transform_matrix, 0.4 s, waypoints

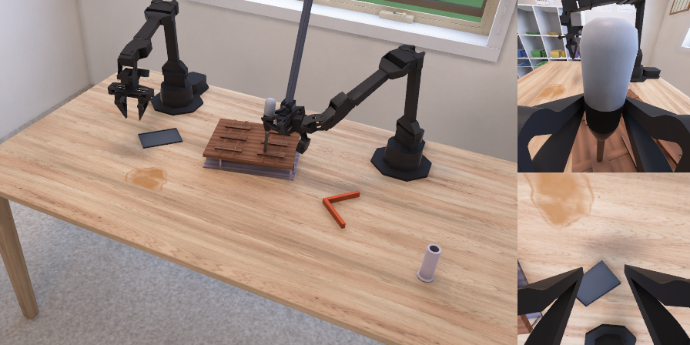R 448 -395 156, 0 0 -100, 19 -98 0, 48. L 312 42 201, -7 -97 -23, -100 8 -3, 36. Camera 1721 614 1085, -74 -31 -59, -42 91 4
right matrix: 0.982 0.186 0.000 0.448 0.186 -0.982 -0.004 -0.395 -0.001 0.004 -1.000 0.156; gripper: 0.048
left matrix: -0.048 -0.996 -0.071 0.312 -0.230 0.080 -0.970 0.042 0.972 -0.030 -0.233 0.201; gripper: 0.036

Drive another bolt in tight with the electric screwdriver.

right matrix: 0.982 0.187 0.000 0.447 0.186 -0.982 -0.009 -0.395 -0.002 0.009 -1.000 0.156
left matrix: -0.048 -0.996 -0.073 0.312 -0.241 0.082 -0.967 0.042 0.969 -0.029 -0.244 0.201; gripper: 0.027
